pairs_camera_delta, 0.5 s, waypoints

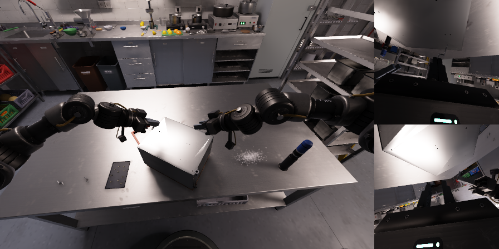R 52 3 597, -62 9 78, -70 39 -60, 26. L -141 -6 647, 63 12 77, -59 -58 57, 0. Base. Camera 1503, 0 -68 -73

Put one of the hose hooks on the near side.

R: position x=-19 y=-14 z=+12 rotation rx=-8.7 ry=-5.5 rz=+18.7 | L: position x=+100 y=-27 z=-16 rotation rx=-15.8 ry=+3.6 rz=-28.4 | base forward=+0 left=+0 turn_left=+0.0
